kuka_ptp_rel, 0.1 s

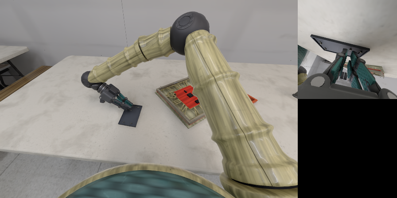R joints 116 -13 63 90 -52 -111 -171, 533 174 799, -14 -77 -62, 98 -18 0, 12. Torso joints 412. Base. Head 6 44. Camera 131 9 1263, 71 8 -70, 11 -99 0

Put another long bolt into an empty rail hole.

PTP_REL {A1 0.00, A2 0.04, A3 -0.03, A4 0.15, A5 0.01, A6 0.10, A7 0.09}
